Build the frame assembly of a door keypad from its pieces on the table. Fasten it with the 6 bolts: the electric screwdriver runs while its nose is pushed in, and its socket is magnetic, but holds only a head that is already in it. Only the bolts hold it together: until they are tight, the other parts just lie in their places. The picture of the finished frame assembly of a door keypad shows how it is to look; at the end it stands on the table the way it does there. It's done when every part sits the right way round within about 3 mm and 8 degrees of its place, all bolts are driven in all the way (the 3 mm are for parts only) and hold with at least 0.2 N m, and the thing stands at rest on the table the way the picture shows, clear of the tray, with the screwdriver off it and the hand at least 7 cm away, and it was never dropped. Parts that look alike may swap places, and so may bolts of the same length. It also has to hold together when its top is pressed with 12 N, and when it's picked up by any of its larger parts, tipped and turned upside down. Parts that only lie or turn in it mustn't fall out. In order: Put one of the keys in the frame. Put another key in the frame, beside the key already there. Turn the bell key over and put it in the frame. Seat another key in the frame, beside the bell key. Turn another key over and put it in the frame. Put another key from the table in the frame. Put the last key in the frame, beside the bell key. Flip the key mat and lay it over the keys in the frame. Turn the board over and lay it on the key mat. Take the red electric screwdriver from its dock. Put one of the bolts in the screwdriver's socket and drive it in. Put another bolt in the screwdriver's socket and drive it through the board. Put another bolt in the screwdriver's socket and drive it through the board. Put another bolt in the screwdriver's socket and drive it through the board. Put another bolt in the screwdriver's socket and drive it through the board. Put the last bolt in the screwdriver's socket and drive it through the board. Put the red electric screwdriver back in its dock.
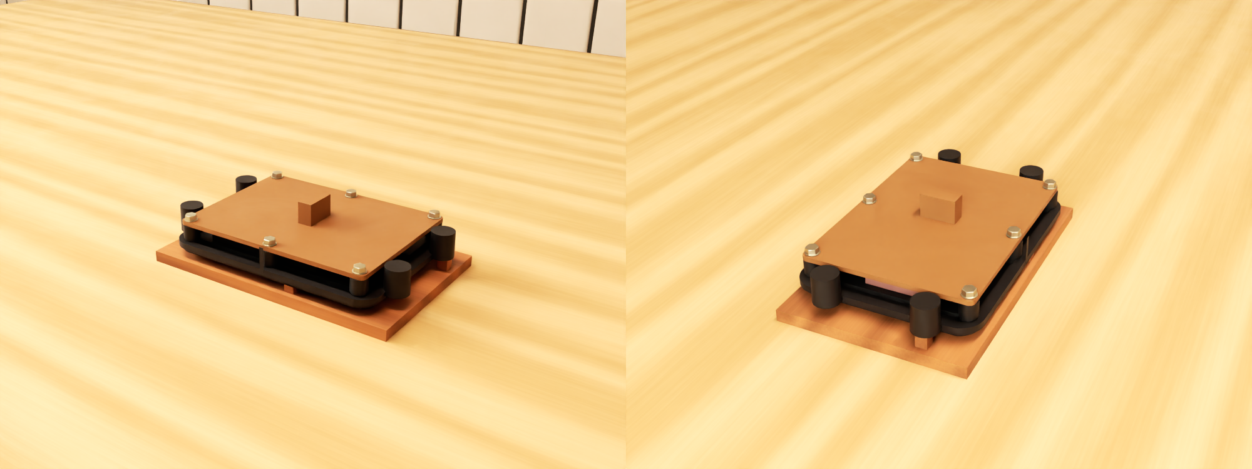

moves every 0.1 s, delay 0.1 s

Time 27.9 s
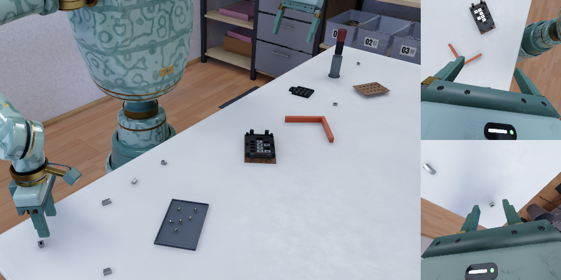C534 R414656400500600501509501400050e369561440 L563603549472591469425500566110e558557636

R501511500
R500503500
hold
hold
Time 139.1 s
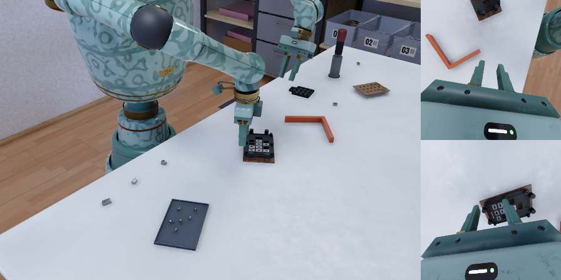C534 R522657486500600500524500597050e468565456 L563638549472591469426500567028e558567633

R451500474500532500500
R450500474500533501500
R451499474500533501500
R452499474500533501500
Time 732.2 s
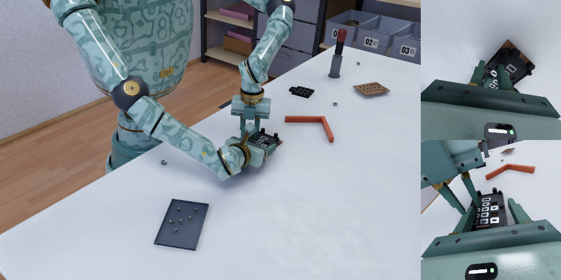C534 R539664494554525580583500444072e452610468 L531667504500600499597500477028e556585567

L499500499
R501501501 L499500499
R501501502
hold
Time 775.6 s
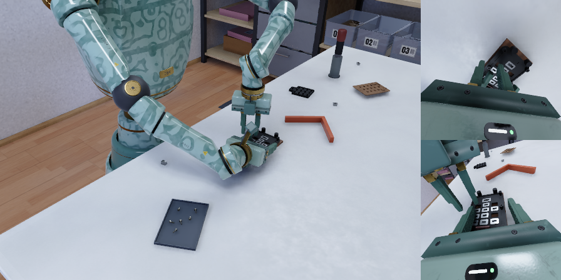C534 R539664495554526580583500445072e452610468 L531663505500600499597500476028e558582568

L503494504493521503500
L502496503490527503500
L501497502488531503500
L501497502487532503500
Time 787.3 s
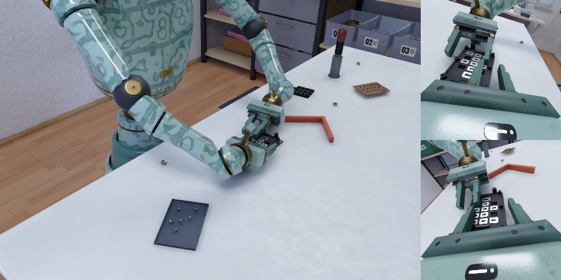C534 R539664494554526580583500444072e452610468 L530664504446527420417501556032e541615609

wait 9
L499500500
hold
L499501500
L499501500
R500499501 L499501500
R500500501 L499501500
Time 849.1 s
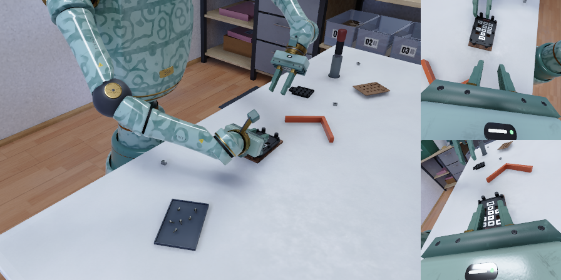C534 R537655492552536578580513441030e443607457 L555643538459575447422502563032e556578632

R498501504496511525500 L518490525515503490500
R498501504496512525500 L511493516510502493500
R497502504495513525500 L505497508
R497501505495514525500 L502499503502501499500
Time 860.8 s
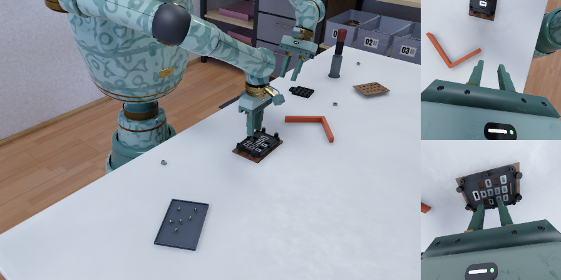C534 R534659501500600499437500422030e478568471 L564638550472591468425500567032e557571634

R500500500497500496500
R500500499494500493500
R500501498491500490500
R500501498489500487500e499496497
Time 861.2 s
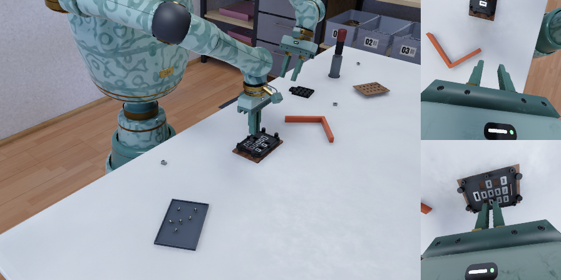C534 R534659501506600495437500422009e478567470 L564638550471591468425500567032e557571634

R500500499488500485500
R500501499488500484500
R500501499488500484500
R500502499489500486500
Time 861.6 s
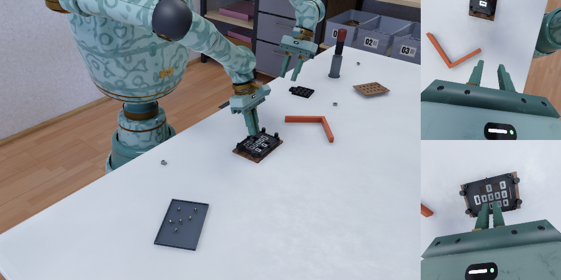C534 R534660500524595480437500422009e479565471 L564638550471591468425500567032e557571634

R500502498492501490500
R500503499495501494500
R500504500497500497500
R500503500
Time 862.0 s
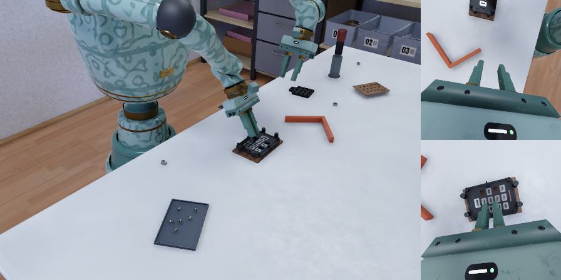C534 R534661500540586468436500423009e481565474 L564638550472591468425500567032e557571634

R499502499
hold
hold
hold
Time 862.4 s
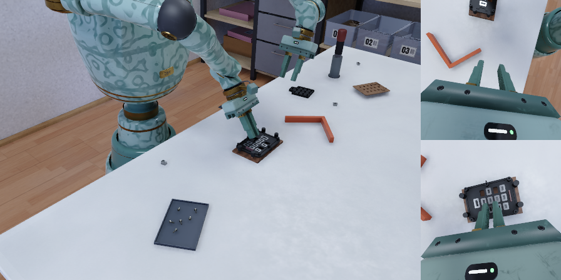C534 R534662500541585466437500423009e481566475 L564638550472591468425500567032e557571634

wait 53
R500500500
R500501500
R500502500
R500503500
R500502500
R500502500
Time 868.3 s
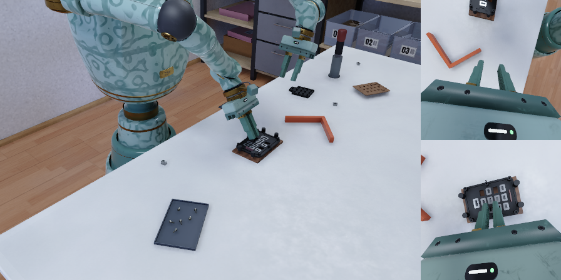C534 R534663500541585466437500423009e481567475 L564638550472591468425500567032e557571634

hold
R500501500
hold
hold
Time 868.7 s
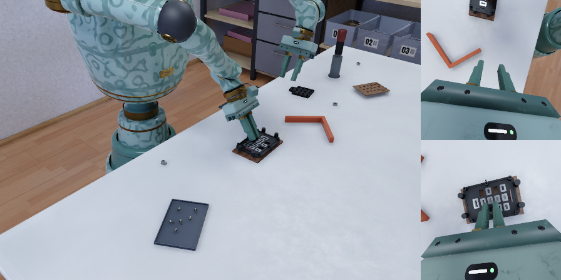C534 R534664499541585466437500423009e481568475 L564638550472591468425500567032e557571634

R499500500
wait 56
R499499500
hold
hold
hold
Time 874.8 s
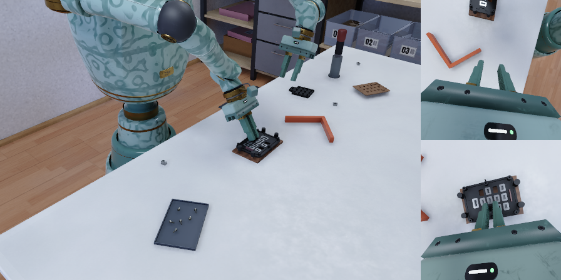C534 R534664499541585466437500423009e481568475 L564638550472591468425500567032e557571634

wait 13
R499500500500500500497
hold
R500500500500500499497
hold
R500500500500500500500
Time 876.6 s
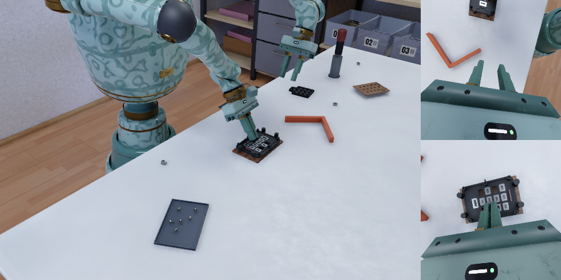C534 R534664499541585466437500423002e481568475 L564638550472591468425500567032e557571634

hold
hold
R500500500500500500508
hold
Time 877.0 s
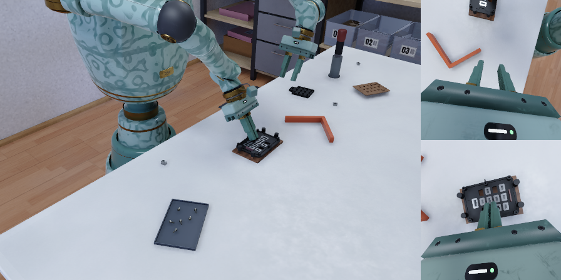C534 R534664499541585466437500423002e481568475 L564638550472591468425500567032e557571634

hold
hold
hold
hold
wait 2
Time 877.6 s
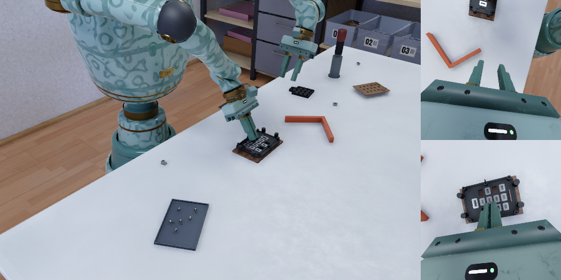C534 R534664499541585466437500423003e481568475 L564638550472591468425500567032e557571634

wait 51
R500499501
R500498501
R500497501
R499497500
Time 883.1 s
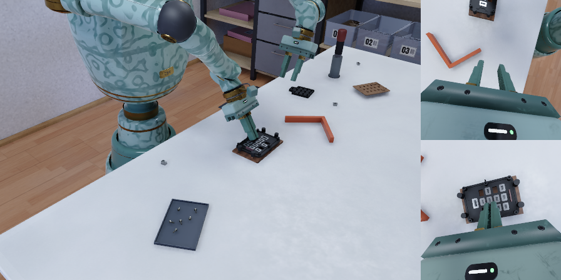C534 R534664499541585466437500423003e481568475 L564638550472591468425500567032e557571634

R500496500
R501496501
R502495501
R499500500
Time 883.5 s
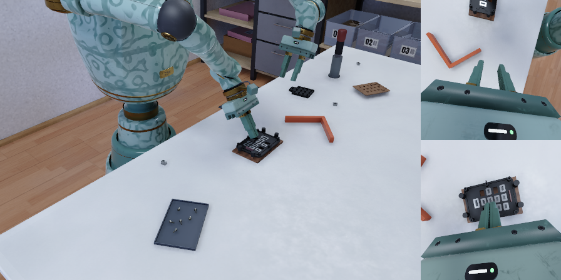C534 R534662500541585466437500423000e481567475 L564638550472591468425500567032e557571634

hold
hold
hold
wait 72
R500499500500500500530
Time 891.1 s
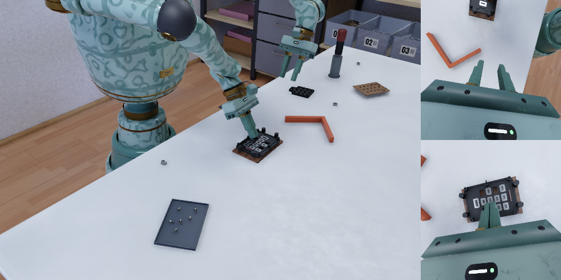C534 R534662500541585466437500423000e481567475 L564638550472591468425500567032e557571634

R500498500
R500497500
hold
hold
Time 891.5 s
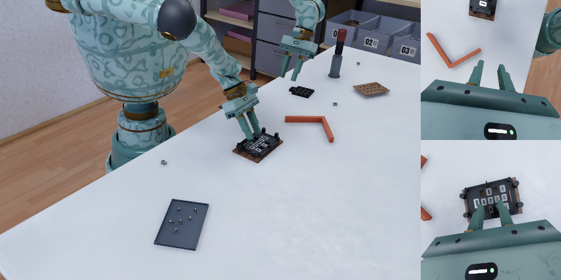C534 R534662500541585466437500423030e481566475 L564638550472591468425500567032e557571634

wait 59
R499498500
R499497501500499501493
R500496501499496503500
R501496501499493505500e498500495
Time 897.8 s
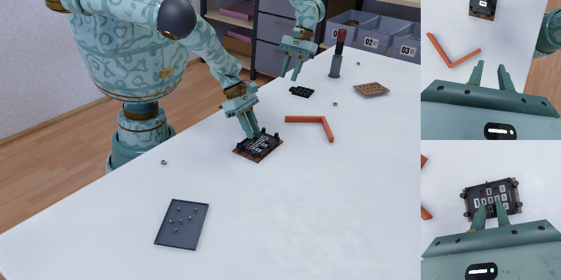C534 R534661500541585467438499422023e481566475 L564638550472591468425500567032e557571634

R500496501499489509500
R500498501499485512500
R501499501498483513500e498500496
R501500501499481513500e496505494
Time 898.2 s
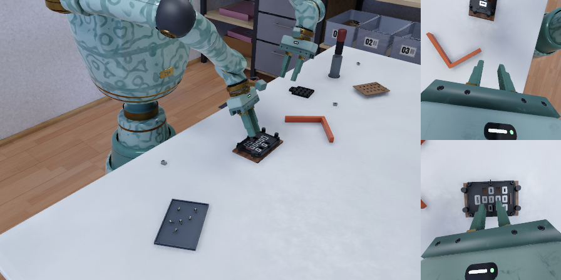C534 R534660500534590472454489412023e480564473 L564638550472591468425500567032e557572634

R500501501500480513500e496506494
R500500502500480513500e497507496
R499501502501480513500
R500500501501479512500
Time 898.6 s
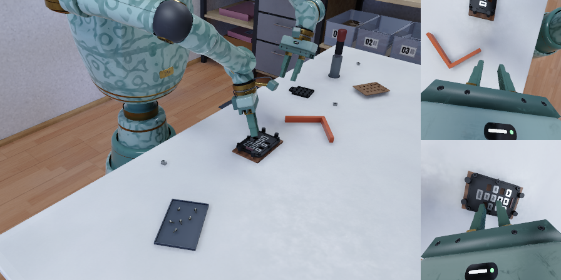C534 R535660501523595479484483403023e479567471 L564638550471591468425500567032e557572634

R500500502502479511500
R500500502503479511500
R500501502503480510500
R500501501503481509500
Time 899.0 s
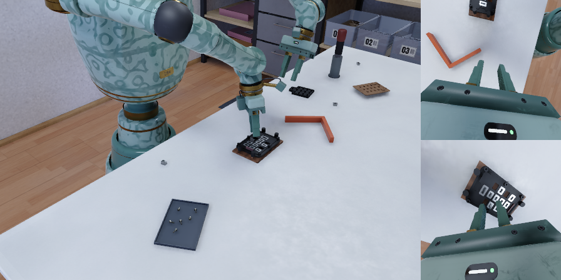C534 R535661501511599488517486402023e479567472 L564638550472591468425500567032e557572634

R499502501503484507500
R499504501503489505500
R500504501501494503500
R500504500
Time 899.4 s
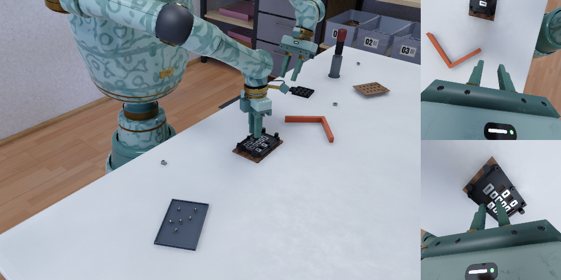C534 R535662502504600494537493407023e480569473 L564638550472591468425500567032e557572634

R499503500
R499502500e498506498
hold
hold
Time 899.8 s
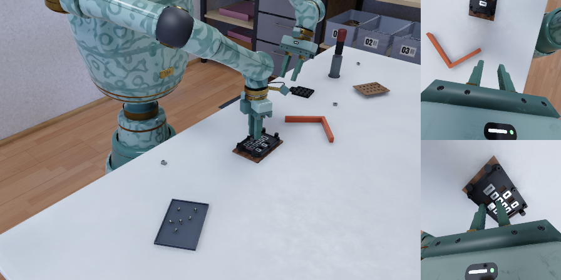C534 R535664502503600493538493408023e480571474 L564638550472591468425500567032e557572634

R500499500500500500500
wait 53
R500500500
R500501500
R500501500
R500502499
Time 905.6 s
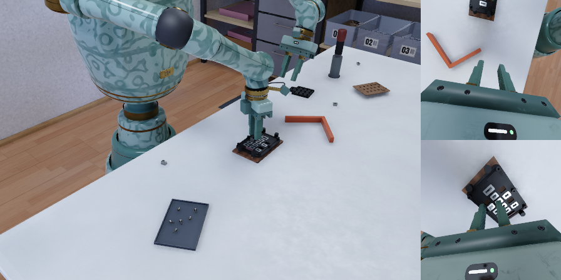C534 R535664502503600493538493408023e479572474 L564638550472591468425500567032e557572634

R500503500
R500503501
R500502501
R499502500
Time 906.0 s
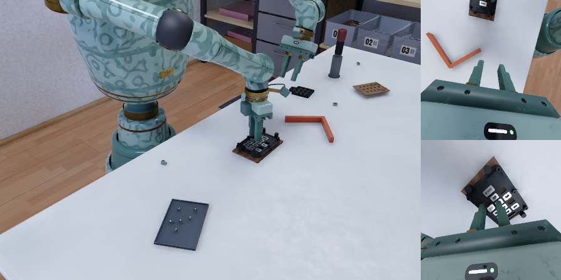C534 R535665502503600493538493408023e479573475 L564638550472591468425500567032e557572634

R499502500
R500502500
hold
R500500500
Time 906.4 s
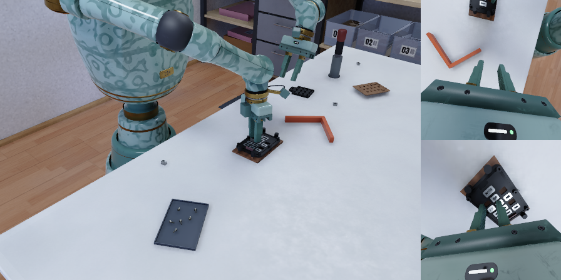C534 R535666502503600493538493408023e479574475 L564638550472591468425500567032e557572634

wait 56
R500500500500500500496
hold
hold
R499500500500500500496
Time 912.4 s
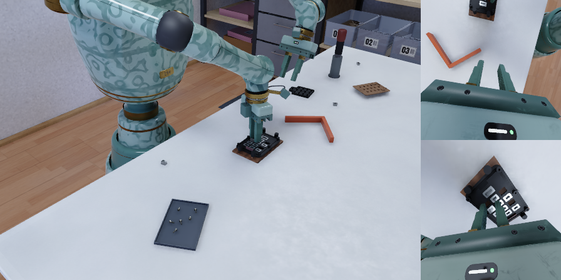C534 R535666502503600494538493408019e479574475 L564638550472591468425500567032e557572634

hold
hold
R500500500
hold
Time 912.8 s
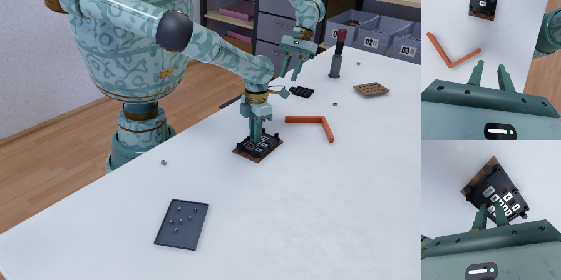C534 R535666502503600494538493408018e479574475 L564638550472591468425500567032e557572634

hold
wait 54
R500499500
R500498500
R500497501
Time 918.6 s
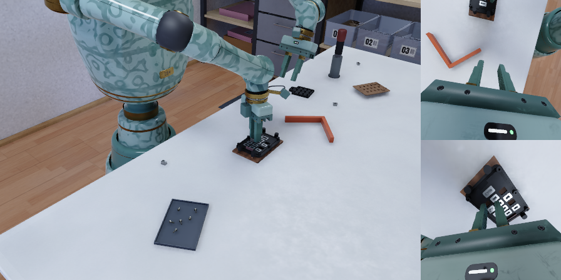C534 R535666502503600494538493408018e479574475 L564638550472591468425500567032e557572634

R500497501
R501496501
R501496502
R501495502
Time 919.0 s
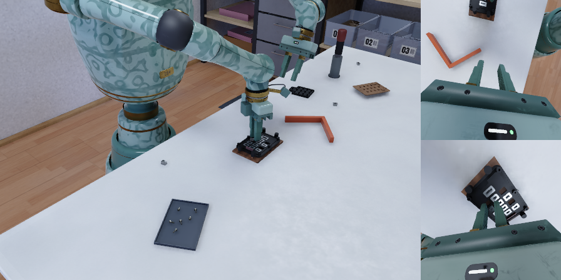C534 R535665502503600494538493408015e480573475 L564638550472591468425500567032e557572634

R499500500
R499502499
hold
hold
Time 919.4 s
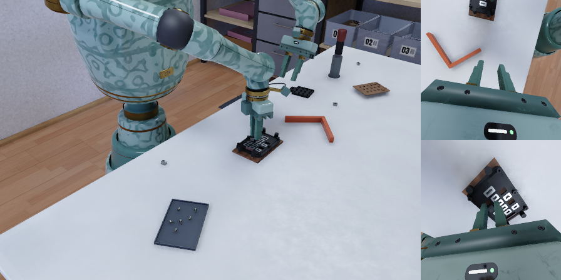C534 R535664502503600494538493408015e480573475 L564638550472591468425500567032e557572634

hold
hold
hold
hold
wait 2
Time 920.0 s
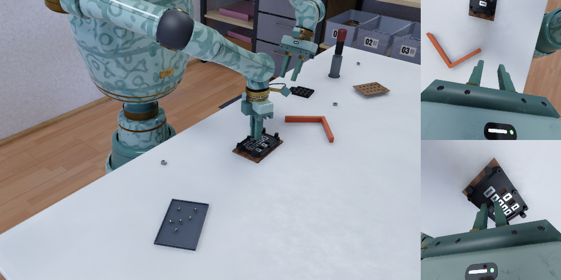C534 R535665502503600494538493408015e480573475 L564638550472591468425500567032e557572634

hold
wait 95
R500499500500500500508
hold
hold
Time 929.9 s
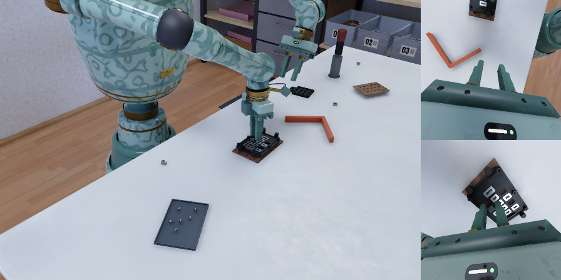C534 R536664502503600494538493408023e480573475 L564638550472591468425500567032e557572634

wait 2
R499499500
R499498500
R500496500
R500496501500498500500
R499496501500495500500
